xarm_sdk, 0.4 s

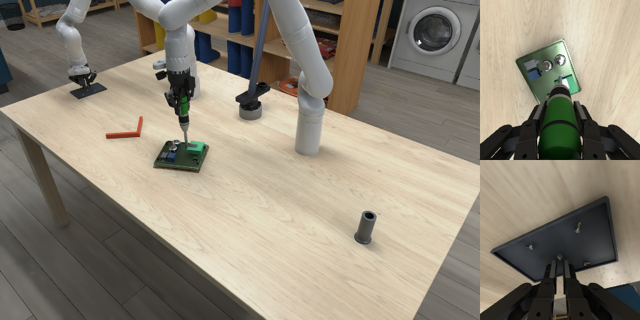R 347 -751 34, -20 -31 -93, 85 -53 0, 8. L 379 3 200, 0 0 -100, -99 -16 0, 39. Camera 1103 898 831, -60 -52 -61, -66 75 0
right.set_servo_cartesian([347.1, -750.7, 34.4, -179.8, 21.7, 58.3])
right.set_gripper_position(80)
left.set_servo_cartesian([379.0, 2.7, 199.7, -179.9, -0.1, -80.8])
left.set_gripper_position(393)

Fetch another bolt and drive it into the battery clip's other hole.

right.set_servo_cartesian([347.1, -750.7, 31.3, -179.8, 21.7, 58.4])
right.set_gripper_position(90)
left.set_servo_cartesian([379.0, 2.7, 198.4, -179.9, -0.1, -80.7])
left.set_gripper_position(296)
